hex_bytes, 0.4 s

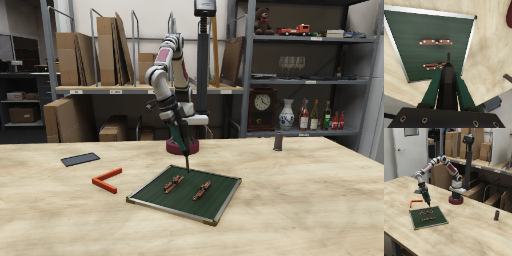R -20 281 852, 37 92 12, 41 -27 87, 32. Camera 1212, 0 25 97, 100 -2 0

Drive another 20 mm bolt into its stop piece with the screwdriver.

55994E8EFA5D7E9744FB7
